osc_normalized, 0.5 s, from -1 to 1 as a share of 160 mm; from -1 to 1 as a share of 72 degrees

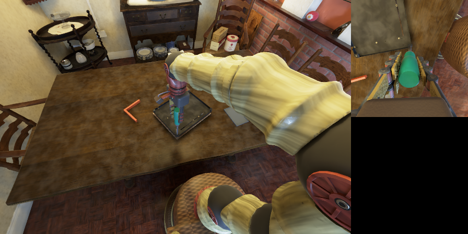R 417 80 992, 1 -1 -100, -95 -32 0, 33. Base. Camera 44 176 1536, 56 -13 -82, -22 -97 0

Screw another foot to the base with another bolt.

[0.003, -0.001, -0.039, 0.000, 0.000, 0.000, 1.00, 0.000, 0.000, 0.000]
